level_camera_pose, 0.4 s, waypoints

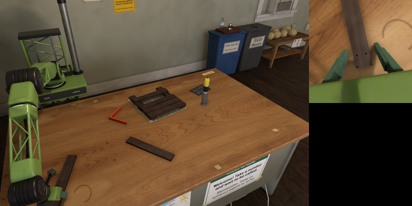R -436 857 556, -2 87 50, 100 1 3, 74. Base. Camera 876, 0 56 83, 100 1 0
R391714389498587550600501503074 B500500500

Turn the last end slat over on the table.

R391715389498587550600501503058
